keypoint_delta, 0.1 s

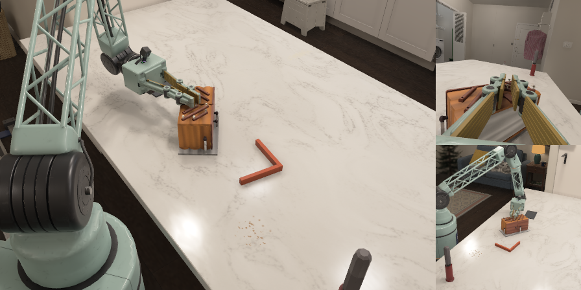R -81 692 1022, 75 2 -66, -66 0 -75, 14. Base. Camera 822, 0 65 76, 100 0 0

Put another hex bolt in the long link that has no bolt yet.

R500498500500499500500499500 B500500500
